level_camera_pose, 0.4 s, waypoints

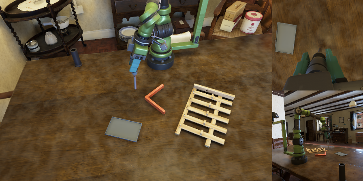R -34 516 602, -31 95 -3, -7 0 100, 34. Camera 1508, -3 74 67, 100 4 0
R492629401469595497493500600034

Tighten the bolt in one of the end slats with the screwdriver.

R520632376472595488462500593000
